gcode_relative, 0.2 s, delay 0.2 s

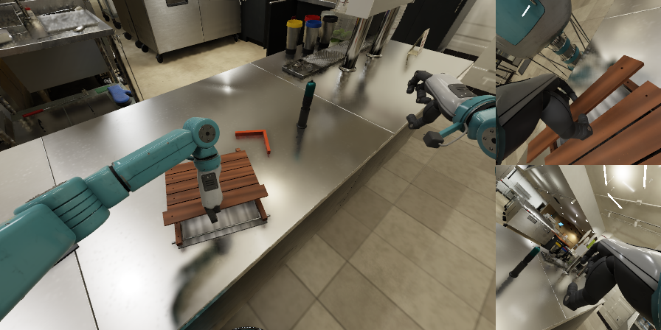R 589 -380 316, 64 0 -77, 77 -1 64, 30, tips 16 16 107, 16 78 108, 6 43 74. L 458 101 74, 16 5 -99, 94 30 17, 20, tips 17 -22 107, 17 -70 108, 6 -45 63. Base. Head 0 48. Camera 150 0 592, 67 0 -74, 0 -100 0

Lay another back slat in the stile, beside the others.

T1 G91 G1 X0.0 Y0.0 Z0.0 A0.0 B0.0 C0.0 S29.8
T2 G91 G1 X-0.7 Y0.0 Z-12.8 A-0.2 B-0.4 C-0.4 S5.3
